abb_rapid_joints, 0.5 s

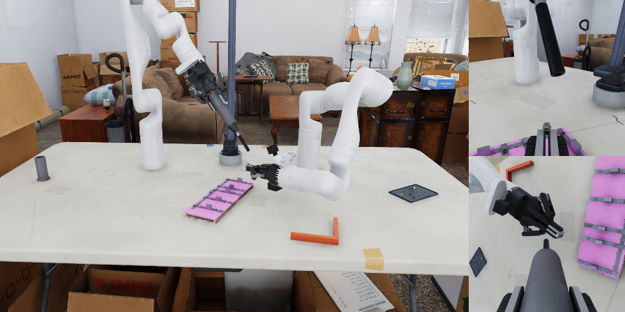R joints 36 -12 -4 125 -28 36 -36, 287 -27 328, 25 55 -80, -16 -79 -59, 38. L joints -14 73 -27 86 -31 87 146, 364 96 115, -70 -70 -11, -71 71 0, 2. Camera 1581 92 585, -94 -4 -33, -5 100 0
T_ROB_R: MoveAbsJ [36.0,-12.2,-4.1,125.0,-27.6,35.9,-36.3], vmax, fine, tool0;
T_ROB_R: g_MoveTo 38.1;
T_ROB_L: MoveAbsJ [-13.9,73.5,-27.0,86.3,-31.3,86.7,146.5], vmax, fine, tool0;
T_ROB_L: g_MoveTo 1.6;

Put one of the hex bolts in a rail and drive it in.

T_ROB_R: MoveAbsJ [32.4,-5.9,-17.3,114.1,-11.0,48.3,-64.7], vmax, fine, tool0;
T_ROB_R: g_MoveTo 28.1;
T_ROB_L: MoveAbsJ [-11.3,66.5,-26.7,98.9,-32.4,72.6,149.2], vmax, fine, tool0;
T_ROB_L: g_MoveTo 0.0;
